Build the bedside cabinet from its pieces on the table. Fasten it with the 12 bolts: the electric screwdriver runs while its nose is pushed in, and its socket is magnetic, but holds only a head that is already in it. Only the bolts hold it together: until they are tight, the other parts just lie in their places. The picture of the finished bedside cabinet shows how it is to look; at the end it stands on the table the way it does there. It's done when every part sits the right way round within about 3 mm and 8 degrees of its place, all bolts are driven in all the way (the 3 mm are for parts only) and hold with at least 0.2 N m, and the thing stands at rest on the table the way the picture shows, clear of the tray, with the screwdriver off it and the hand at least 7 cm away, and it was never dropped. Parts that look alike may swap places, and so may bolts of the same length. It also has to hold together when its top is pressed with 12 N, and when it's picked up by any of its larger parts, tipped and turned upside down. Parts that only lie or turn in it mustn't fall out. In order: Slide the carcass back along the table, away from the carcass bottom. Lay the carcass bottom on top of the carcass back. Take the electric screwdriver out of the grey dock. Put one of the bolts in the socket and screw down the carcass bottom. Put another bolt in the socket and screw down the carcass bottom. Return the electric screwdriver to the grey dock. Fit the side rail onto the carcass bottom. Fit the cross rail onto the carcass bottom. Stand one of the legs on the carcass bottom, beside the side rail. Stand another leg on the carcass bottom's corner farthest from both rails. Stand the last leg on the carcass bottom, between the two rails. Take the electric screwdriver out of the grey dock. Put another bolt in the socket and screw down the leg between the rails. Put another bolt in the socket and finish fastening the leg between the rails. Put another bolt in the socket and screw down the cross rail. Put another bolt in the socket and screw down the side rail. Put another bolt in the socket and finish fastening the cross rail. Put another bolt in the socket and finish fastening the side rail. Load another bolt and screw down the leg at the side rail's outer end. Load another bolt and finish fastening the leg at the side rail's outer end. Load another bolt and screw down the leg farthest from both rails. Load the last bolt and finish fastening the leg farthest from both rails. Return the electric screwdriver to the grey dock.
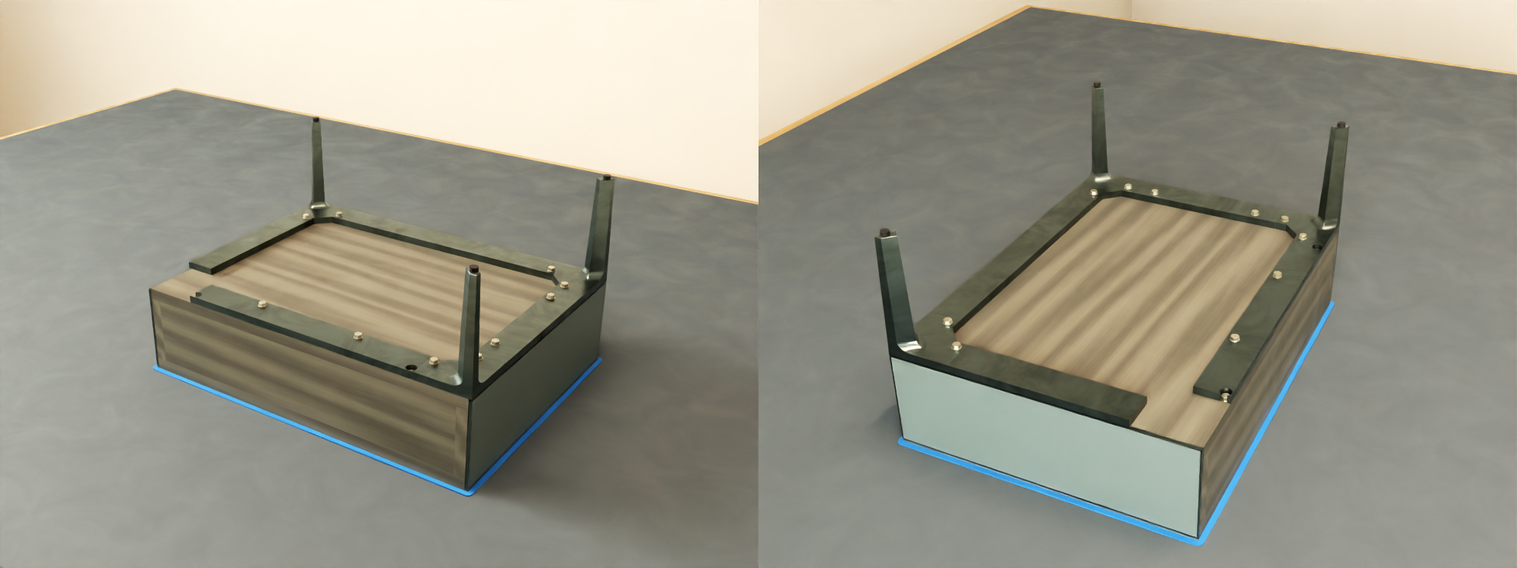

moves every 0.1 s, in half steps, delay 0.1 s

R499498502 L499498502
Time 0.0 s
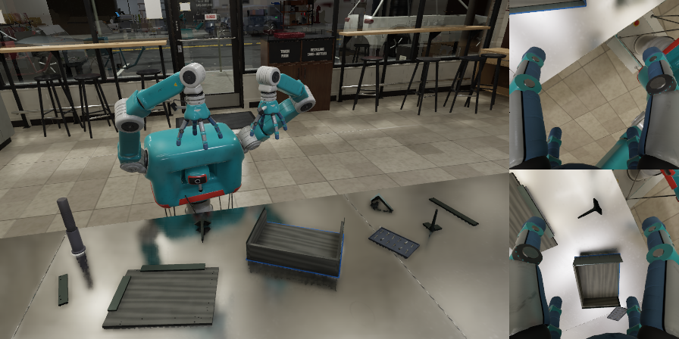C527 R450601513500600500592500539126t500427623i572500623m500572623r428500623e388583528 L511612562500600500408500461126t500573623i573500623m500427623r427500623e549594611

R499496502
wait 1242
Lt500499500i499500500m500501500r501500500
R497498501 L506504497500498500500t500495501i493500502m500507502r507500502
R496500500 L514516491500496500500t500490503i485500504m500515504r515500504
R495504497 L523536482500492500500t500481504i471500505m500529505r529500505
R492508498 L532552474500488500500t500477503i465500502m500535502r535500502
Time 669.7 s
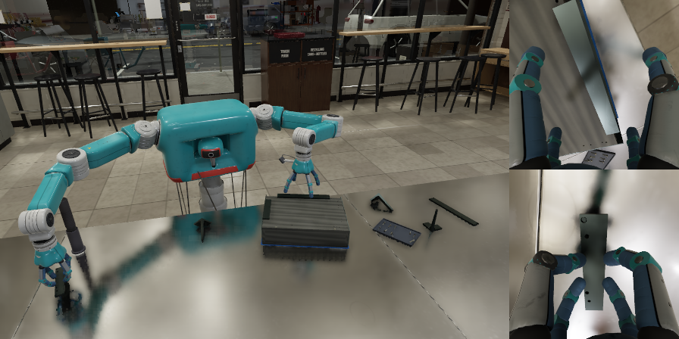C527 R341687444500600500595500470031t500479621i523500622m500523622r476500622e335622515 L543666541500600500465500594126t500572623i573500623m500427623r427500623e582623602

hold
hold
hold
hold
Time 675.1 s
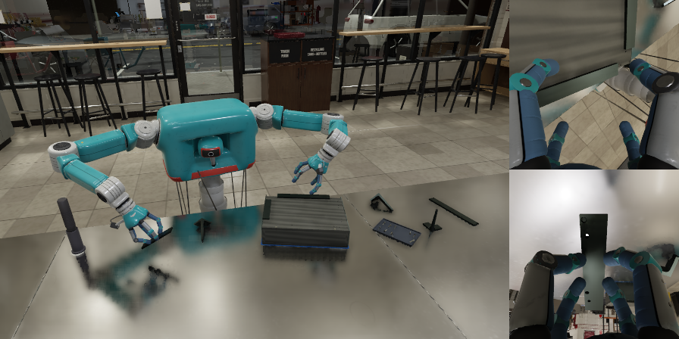C527 R410675478555583493562465570031t500479621i523500622m500523622r477500622e323619525 L544659540444583506432459440101t500557623i557500623m500443623r443500623e584623607

R540486523487488491500 L500492500519476507500t500498500i498500500m500502500r502500500
R538486522487488491500 L500492500519476507500t500497500i494500500m500506500r505500500
R536488521486486493500 L500492500520478508500t500493501i489500501m500510501r510500501
R538488522486486493500 L502492501521478507500t500491500i487500500m500513500r512500500
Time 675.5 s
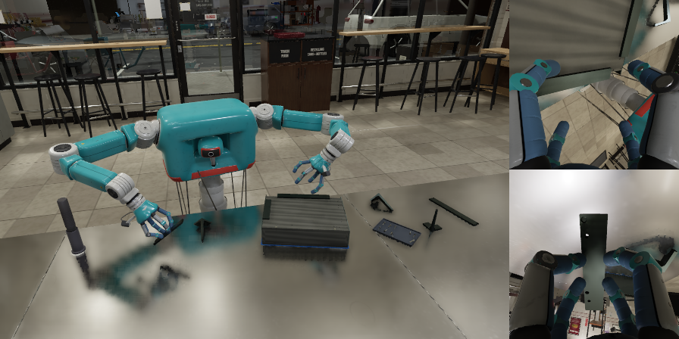C527 R419673483562578490552469579031t500479621i523500622m500523622r477500622e324621524 L545657539438578507447465423095t500554623i554500623m500446623r446500623e583623607

R540488523487488491500 L502494501521478507500t500501500i502500500m500499500r499500500
R540490523487488491500 L502494501523478508500t500503499
R540490523486486493500e513506489 L500492500523480508500t500503500i506500500m500494500r494500500
R541492521486486493500 L500492500521480507500
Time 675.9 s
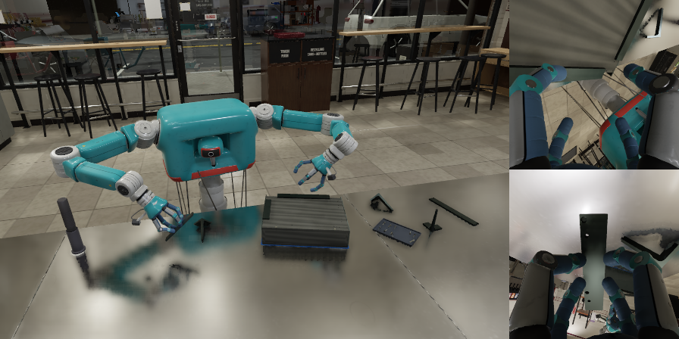C527 R428671487567573489542474587031t500479621i523500622m500523622r477500622e326623522 L545657539432573509463477410090t500553623i551500623m500449623r449500624e583623606

R541492521487488491500 L502492501521480507500
R528494515490492493500 L502494501515486506500
L499494502505494503500
L499496502
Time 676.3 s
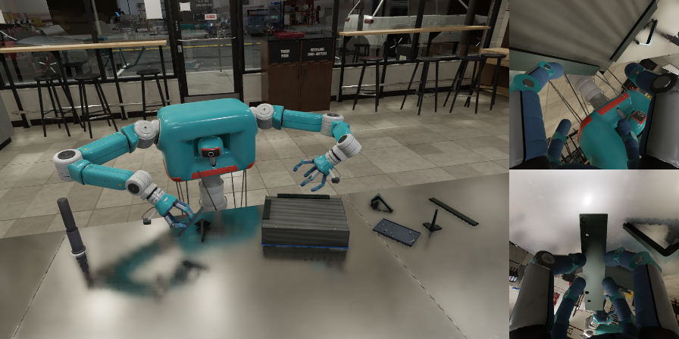C527 R435670491572569488534480592031t500479621i523500622m500523622r477500622e329625520 L545656539428569510475487404091t500552623i552500623m500448623r448500624e583623606

L499496502
hold
R499496502
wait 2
R508496506496498498500 L499496502504496502500m500501500r501500500
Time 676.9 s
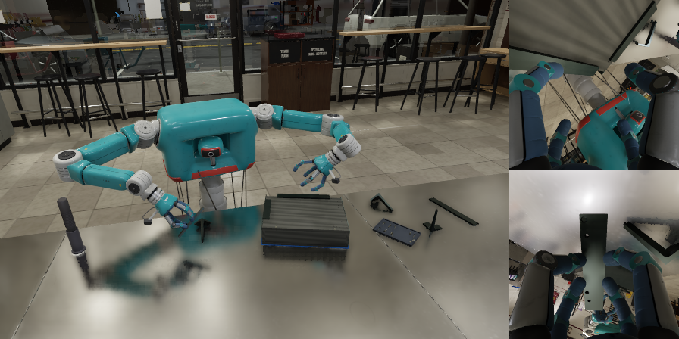C527 R436670491572569488534480592031t500479621i523500622m500523622r477500622e329625520 L545656539428569510475488404091t500552623i552500623m500448623r448500624e583623606

R525494517491492495500 L500494500513486505500
R534494525488488494500 L502492501521480507500t500497500i498500500m500502500
R537492524488488494500 L502492501523478508500t500493500i492500500m500508500r507500500
R540488523486486493500 L500492500523478508500t500491500i488500500m500511500r510500500
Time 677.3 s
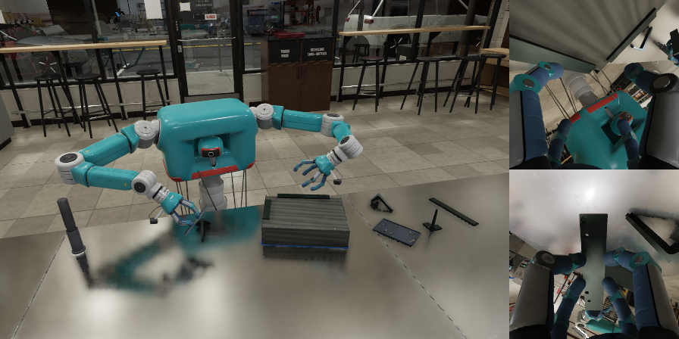C527 R442670495575565489527486595031t500479621i523500622m500523622r477500622e332629518 L545655538424564509488500401086t500549623i550500623m500450623r449500624e583624606

R543486522487486491500 L502492501523478508500t500492499i488500499m500512499r512500499
R542486524487488491500 L502492501523480508500t500494499i491500499m500509499
R541488526486488493500 L500494500524482506500t500505500i506500500m500494500r495500500
R539488525484486492500 L501494498526484507500t500506500r493500500
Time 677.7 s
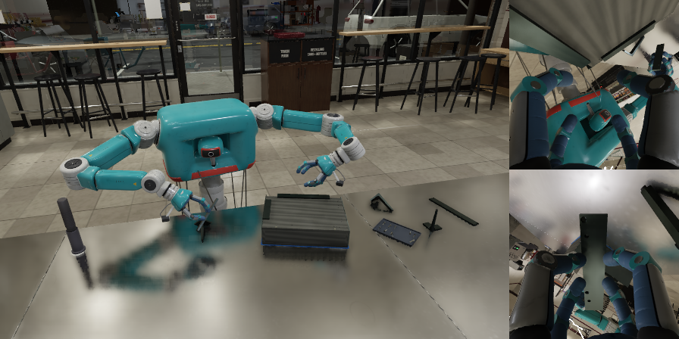C527 R452667500580559490516495599031t500479621i523500622m500523622r477500622e337633515 L545654538419558508503518402069t500542623i540500623m500460623r459500623e583624606

R538490522485488490500 L501492498526484507500i508500500m500492500
R537492519487488491500 L501492498528484508500t500501500i502500500m500498500r498500500
R539492520486488493500 L501492498528486508500
R539492520484490492500 L501494498528486508500t500497500i496500500m500504500r504500500
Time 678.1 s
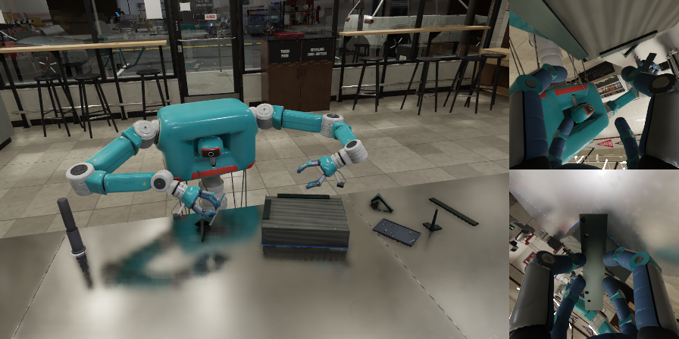C527 R461666504585552492506505600031t500479621i523500622m500523622r476500622e343638513 L545653537415551509513538409081t500547623i547500623m500453623r453500623e583624605

R538490522484492492500 L501494498528488508500t500493499i490500499m500510499r510500499
R538488522484492492500 L501494498528486508500t500491500i488500499m500512499r512500499
R539490520481494493500 L501494498529486506500t500500501i501500500m500499500r499500500
R539492520481494493500 L500496500529486506500t500502501i505500501m500495501r496500501
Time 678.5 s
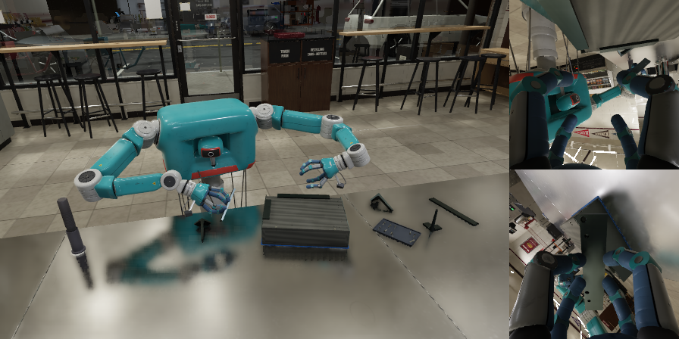C527 R468665508588547491502516599031t500479621i523500622m500523622r476500622e348642512 L546652537411545510519556419065t500540623i538500622m500462622r462500623e582625603

R540490523481494493500 L500494500528486508500
R540492523481496493500 L502494501528486508500i502500500m500498500r499500500
R540492523482496491500 L500494500528488508500
R539490520482496491500 L501494498528488508500t500497499i496500499m500504499r504500499
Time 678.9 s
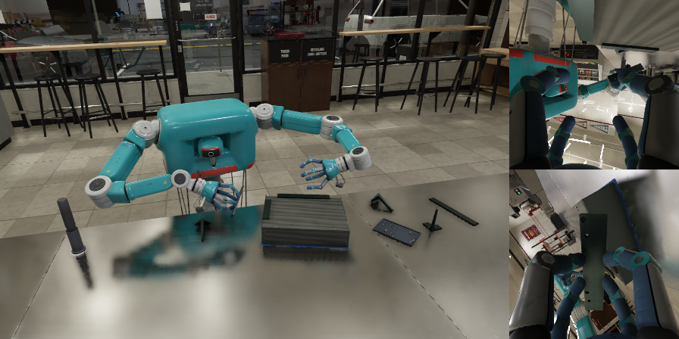C527 R479663514591539488499531595031t500479621i523500622m500523622r476500622e358651512 L546652536408537510523575437073t500543624i543500623m500457623r457500623e582626602

R538490522481496493500 L501494498528486508500t500493499i490500499m500510499r509500499
R540488523480494492500 L502494501529488506500t500491498i488500498m500512498r511500498
R542488524480494492500 L502496501529490506500t500501500i501500500m500499500r499500500
R541488521481496493500 L500496500529490506500t500503501i504500501m500496501r496500501
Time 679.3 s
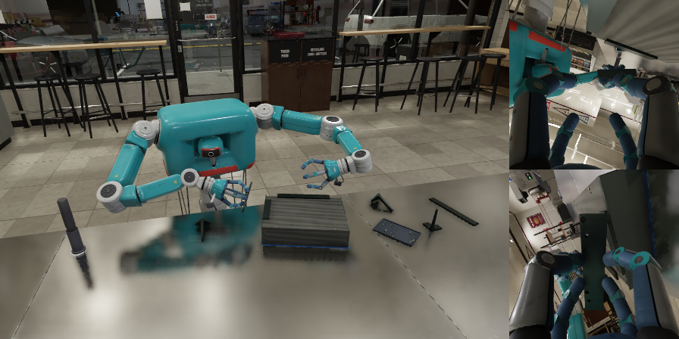C527 R488661518594531487498545589031t500479621i523500622m500523622r476500622e367657513 L546651535405530509524587457057t500536622i534500622m500466622r466500622e581626602

R541488521481496493500 L500498500530492507500
R540488523481496493500 L500500500530494507500t500500501i501500501m500498501r498500501
R540490523482496491500 L500502500530496507500t500499500
R540490523482494491500 L500502500530496507500t500497499i496500499m500504499r504500499
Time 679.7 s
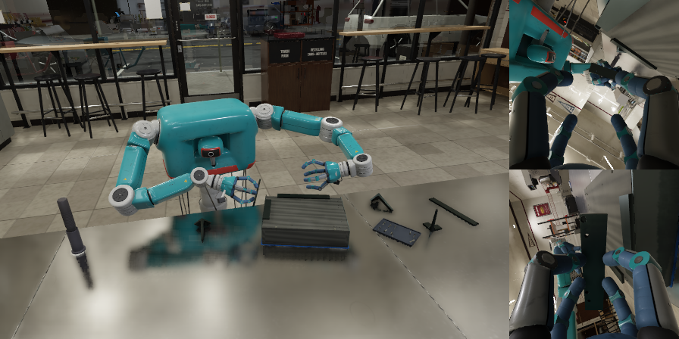C527 R497659523596523486498557582031t500479621i523500622m500523622r476500622e376661514 L546652535403523510520596480066t500540624i539500623m500460623r460500623e580628600

R538490522481494493500 L500502500530494507500t500494498i491500498m500510498r510500498
R538490522481496493500 L500502500530494507500t500492499i488500498m500512498r512500498
R540492523481496493500 L499502502530496507500t500500501i501500501m500499501r499500501
R540492523481496493500 L499502502530496507500t500502501i504500501m500496501r496500501
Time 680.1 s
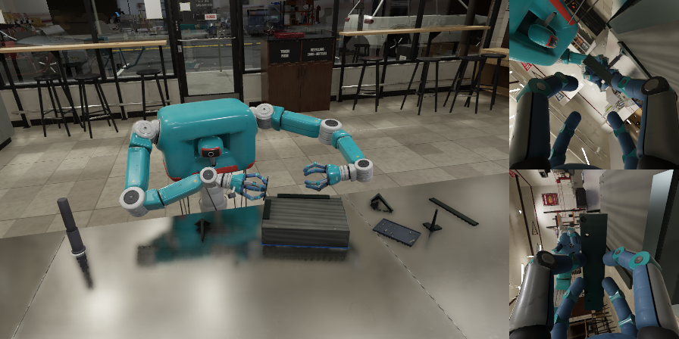C527 R506658527598516487499568573031t500479621i523500622m500523622r476500622e385664517 L547653535402515510515599504051t500533622i531500622m500469622r469500622e579629598

R539488525480494492500 L499502502530496507500
R539488525481494493500 L499502502530496507500t500499500i502500500m500499500r499500500
R538490522482496491500 L500502500530496507500t500499500
R539492520482496491500 L500502500530494507500t500498500i497500500m500503500r503500500
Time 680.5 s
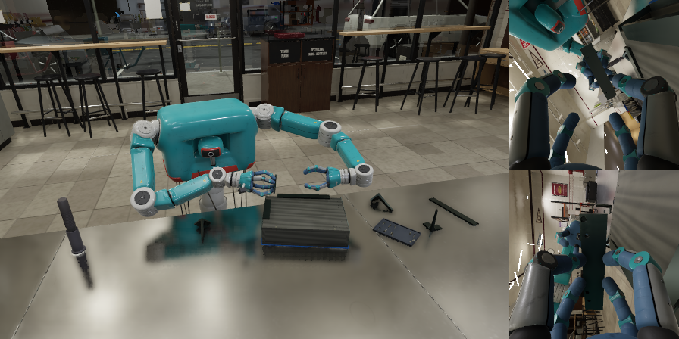C527 R515656532599508489501578562031t500479621i523500622m500523622r476500622e393666520 L547654535401507510510596527057t500535623i536500623m500465623r465500623e579631597

R539492520481496493500 L500502500530494507500t500495498i491500498m500509498r509500498
R535490518483496493500 L495500502528496508500t500493498i488500497m500511497r511500497e503500499
R528490515487496495500 L481500501523498508500t500500501i501500500m500499500r499500500
R518492509491498495500 L474498502514498503500m500495502
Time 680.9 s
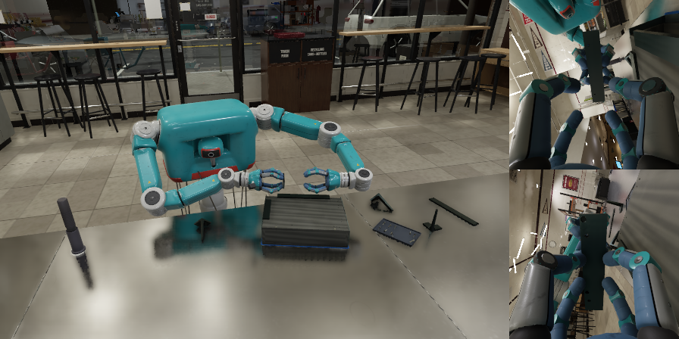C527 R522655536600502491503584553031t500479621i523500622m500523622r476500622e399667522 L546655534400500507504589546044t500530622i527500621m500473621r473500621e579632597

R511494510495498497500 L471494503506498501500
R505496507496500498500 L478494502t500501500i503500501m500497501r497500501
L490496502
hold
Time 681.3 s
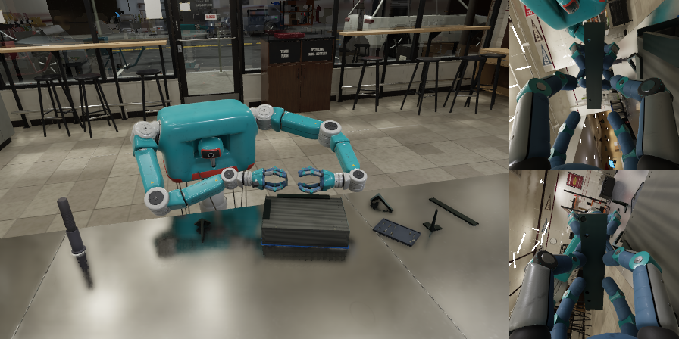C527 R524655537600500492504587550031t500479621i523500622m500523622r476500622e402668523 L541655534400499506502587550054t500533623i534500623m500467623r467500623e580631598

hold
hold
hold
hold
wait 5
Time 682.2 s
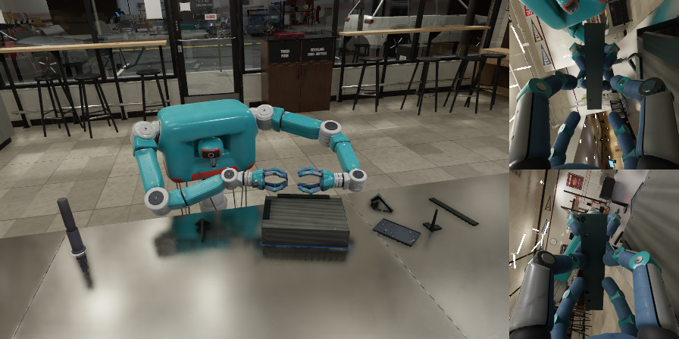C527 R524655537600500492504586550031t500479621i523500622m500523622r476500622e402668523 L541655534400499506502587550054t500533623i534500623m500466623r466500623e580631599

hold
hold
hold
hold
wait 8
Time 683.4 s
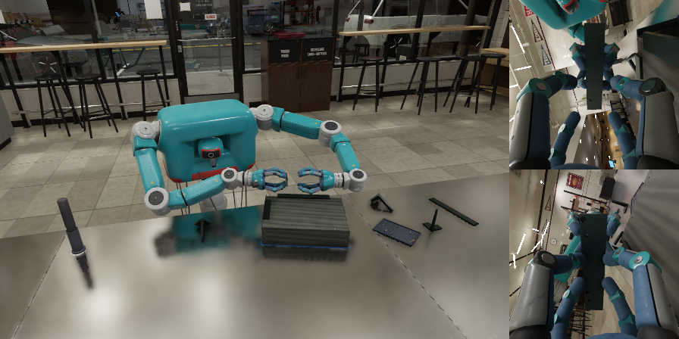C527 R524655537600500492504586550031t500479621i523500622m500523622r476500622e402668523 L541655534400499506502587550054t500533623i534500623m500466623r466500623e580631599

hold
hold
hold
hold
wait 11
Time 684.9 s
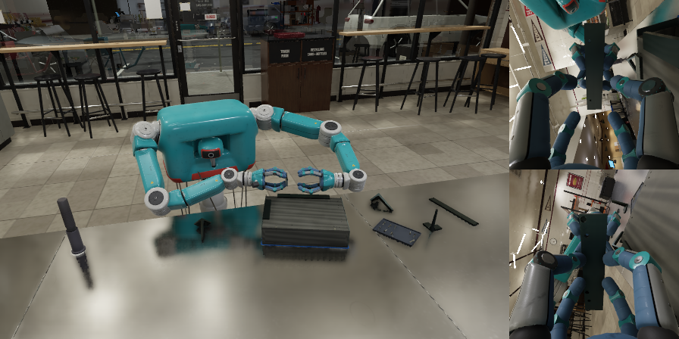C527 R524655537600500492504586550031t500479621i523500622m500523622r476500622e402668523 L541655534400499506502587550054t500533623i534500623m500466623r466500623e580631599

hold
hold
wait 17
L495498504
L491498509
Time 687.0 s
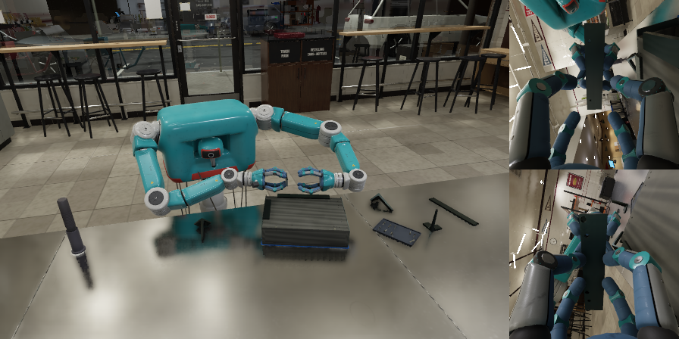C527 R524655537600500492504586550031t500479621i523500622m500523622r476500622e402668523 L540655535400499506502587550054t500533623i534500623m500466623r466500623e580631599

L483498516
L476498521
L472500524
L468502522498500499500
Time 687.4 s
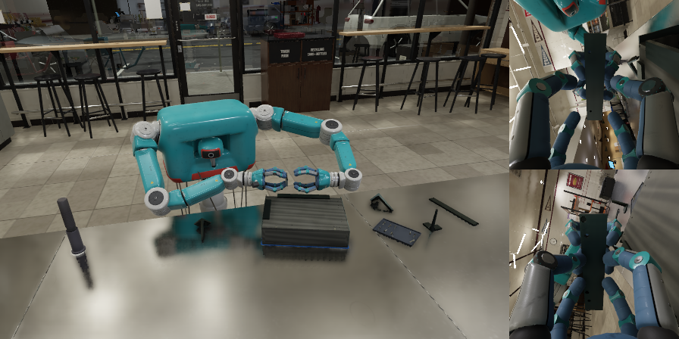C527 R524655537600500492504586550031t500479621i523500622m500523622r476500622e402668523 L536655538400499506502587550054t500533623i534500623m500466623r466500623e582630603

L468500517
L470498509
L478496504
L485496503
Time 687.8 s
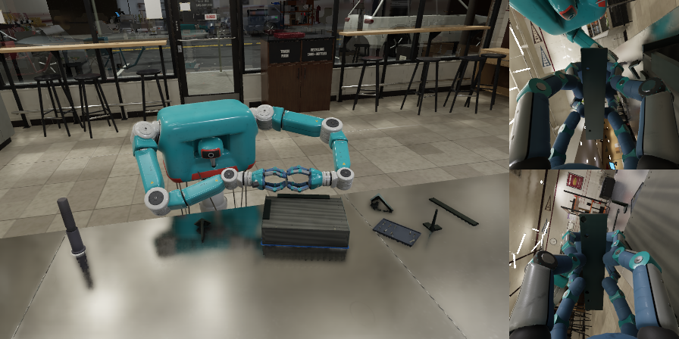C527 R524655537600500492504586550031t500479621i523500622m500523622r476500622e402668523 L529656540400499506502587549054t500533623i534500623m500466623r466500623e582630605

hold
hold
Lt500496500i496500500m500504500r504500500
Lt500495500i495500500m500505500r505500500
Lt500498500i498500500m500502500r502500500
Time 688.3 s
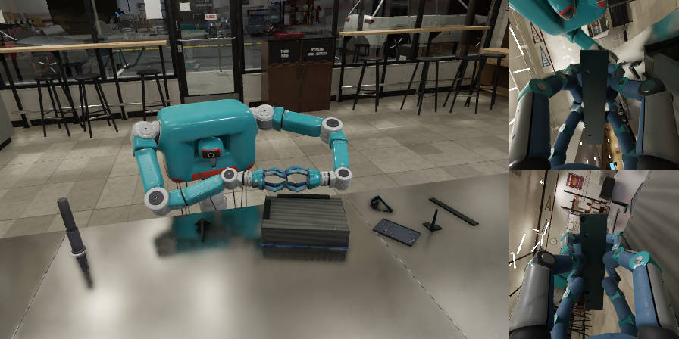C527 R524655537600500492504586550031t500479621i523500622m500523622r476500622e402668523 L529656541400499506502587549049t500531623i531500623m500469623r469500623e583630605

Lt500495498i493500498m500507498r507500498
Lt500491497i487500496m500514496r514500496
Lt500486495i480500493m500520492r520500493
Lt500486495i481500492m500520492r520500492
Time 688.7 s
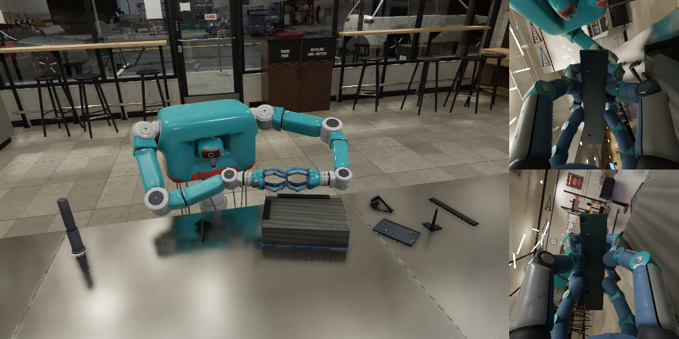C527 R524655537600500492504586550031t500479621i523500622m500523622r476500622e402668523 L529656541400499506502587549036t500525621i524500621m500476622r475500622e583630605

Lt500489495i483500493m500517492r518500492
Lt500489496m500516493
Lm500517493
Lr518500492
hold
Lm500517492
Lt500489495
hold
hold
hold
hold
Lt500490496i483500492
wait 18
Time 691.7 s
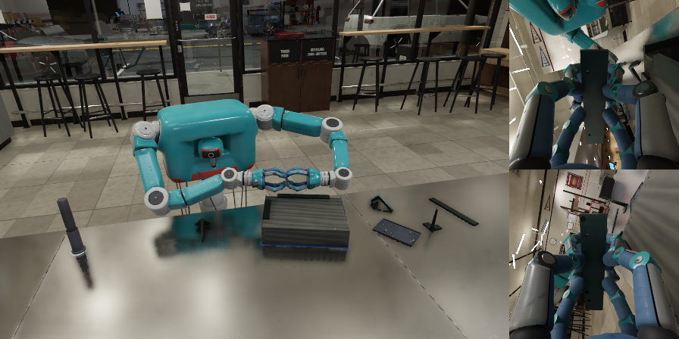C527 R524655537600500492504587550031t500479621i523500622m500523622r476500622e402668523 L529656541400500506503587549032t500522621i523500621m500477621r476500621e583630605

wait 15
Rt500508497i486500494m500486494r514500494
Rt500500499i496500498m500496498r504500498
Rt500493501i505500501m500505501r496500501
Rt500492501i508500501m500507501r494500501
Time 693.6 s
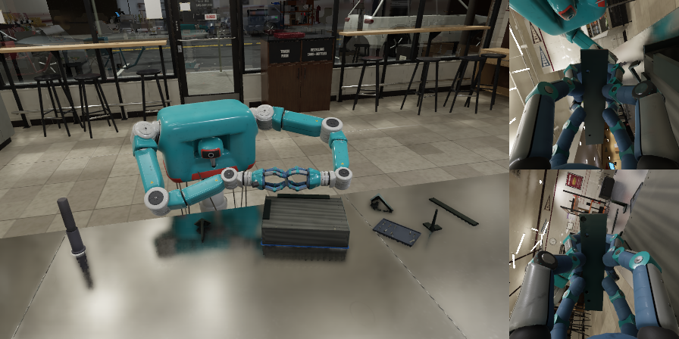C527 R524655537600500492504587550032t500478622i522500621m500523621r476500622e402668523 L529656541400500506503587549031t500521620i523500621m500477621r476500621e583630605

Rt500492501i509500502m500508502r493500501 Li485500493
Rt500496501i505500501r496500501
R489496503t500499501m500502501 Li486500494
R478496504 Lm500515494
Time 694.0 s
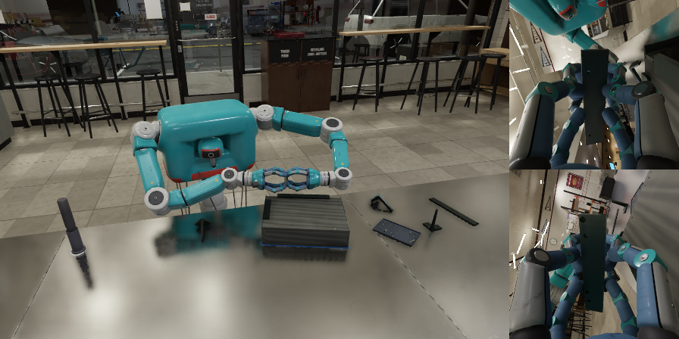C527 R523655537600500492504586550047t500470623i530500623m500530623r470500623e401668523 L529656541400499506502587549030t500521621i522500620m500478621r477500622e583630605

R455498504499500502500t500501500
R433496503500498504500
R421498491502500513500e430474466 Lt500491496
R424504476502500522500
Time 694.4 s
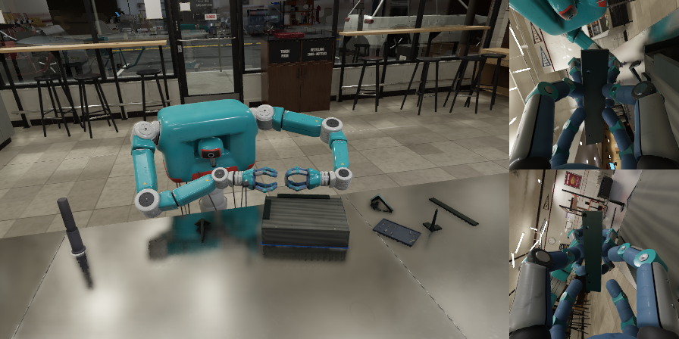C527 R510655537600505492500586551046t500471623i530500623m500530623r470500623e390666518 L529656541400499506502587549030t500521621i522500620m500478621r477500622e582630605

R428504469501500528500 L502498501499500497500
R429502468502500530500 L507500499501500494500
R427500471503498533500 L516498495501498485500
R426500473503500533500 L523498490500498478500
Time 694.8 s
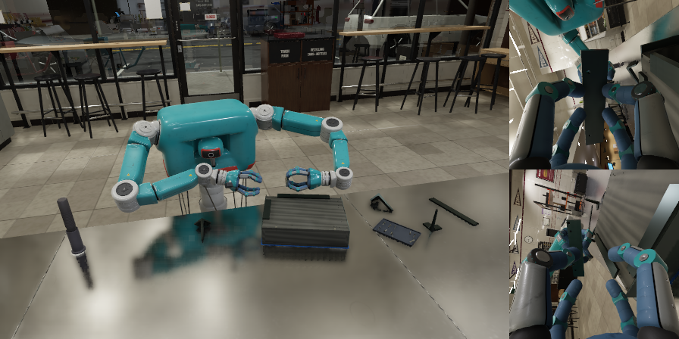C527 R494657530596527493481583552046t500471623i530500623m500530623r470500623e376647507 L530657540400505506507586550030t500521621i522500620m500478621r477500622e583628605

R426498473502500530500e441404478 L529500488500498473500i486500495
R427500471502498530500 L530502486501498471500
R428500474502498530500 L532502485502498470500
R431500477501500532500 L534504486503498468500t500491495
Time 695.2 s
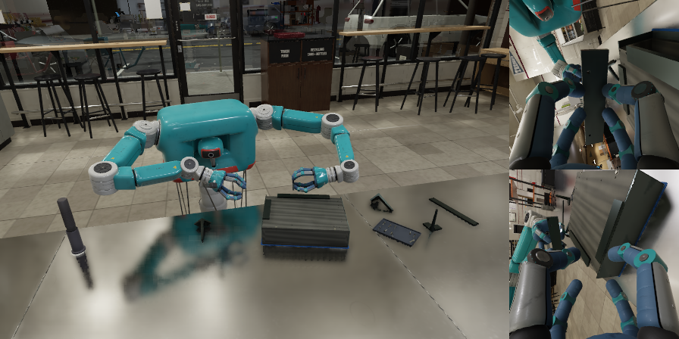C527 R478659523587548493462576553046t500471623i530500623m500530623r470500623e363625504 L537658537404526505525582551030t500521621i522500621m500478621r477500622e582623604

R432500476503500533500 L534504486503498468500
R432500471504500531500 L533502484501500469500
R432498471502500530500 L531502484501500469500
R432498471501500532500e467432524 L530502486502498470500m499515494
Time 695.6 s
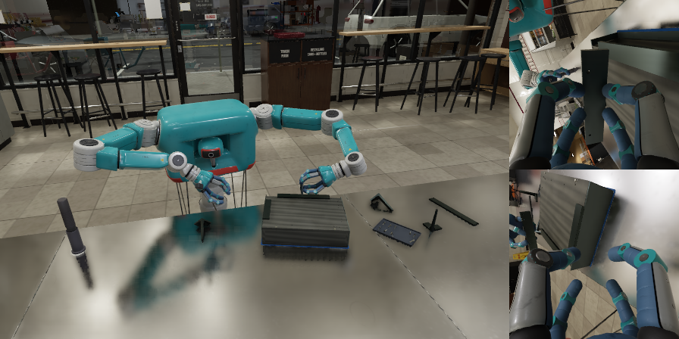C527 R463660517573568494446564554046t500471623i530500623m500530623r470500623e354605507 L545660533412548505543573553030t500521621i522500621m500478621r477500622e582618601

R430502470503500533500 L530500486502498470500m499515494r518501491
R428506469504500531500 L530500486501498469500m499515494
R428504469504500531500 L527498483501498469500m499514494r518501491
R425504470503500533500 L529502483501496469500m499514494r518501491
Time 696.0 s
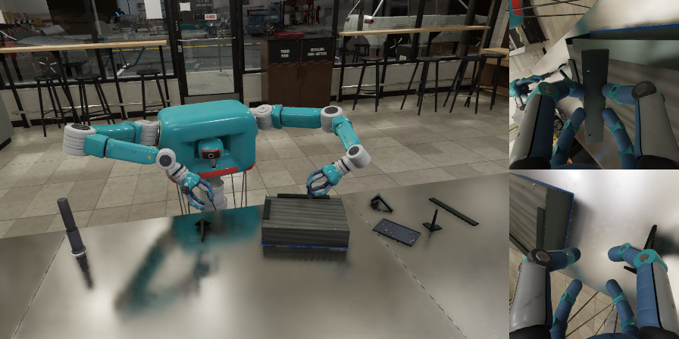C527 R447662509555583495432548556046t500471623i530500623m500530623r470500623e347596512 L552662529426567504558560555030t500522621i522500621m500478621r477500622e580613598

R427504471501500532500 L528504481501496469500m499514494r518501491e490474486
R426504473502500530500 L527504483501496469500i487501495m499514494r518501491
R424502472504500531500 L527502483500496470500i487501495m499514494r518501491
R423502471503500533500 L530504486500496470500t500490495i487501495m499514494r518501491
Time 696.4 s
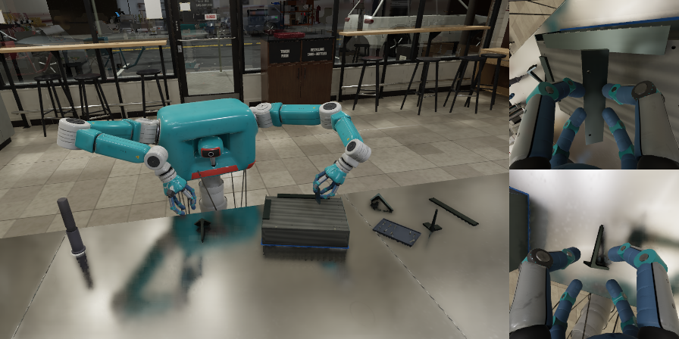C527 R430664503534594497423530556046t500471623i530500623m500530623r470500623e342593515 L559664525443582503569545557030t500522621i522500621m500478621r477500622e578608595

R425500470501500532500 L531502484499496468500i487501495m499514495r518501491
R427500471502500530500 L528504485499496468500i487501495m499514495r518501491
R433500469503500529500 L528502485499496468500i487501495m499514495r518501491
R441502471501500528500e503492504 L531502484501496469500i487501495m499514494r518501491
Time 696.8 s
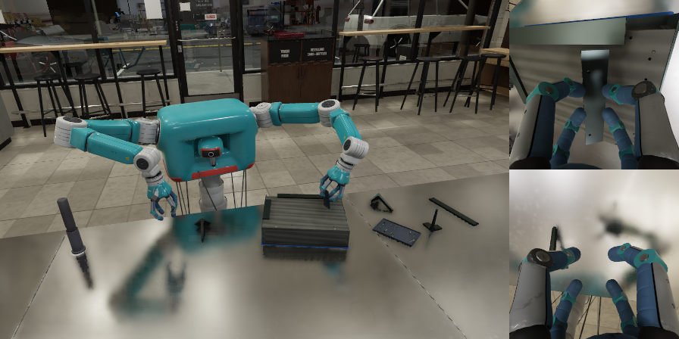C527 R414665496512599499418510557046t500471623i530500623m500530623r470500623e340592517 L566666522465593501576528559030t500522621i522500621m500478621r477500622e577605593

R455502479501500521500 L531500484500496470500i487501495m499514494r518501491
R472500490500500513500 L531500484498496470500i487501495m499514494r518501491
R484496496501500507500 L529500483498496470500i487501495m499514495r518501491
L529504483500496470500i487501495m499514495r518501491
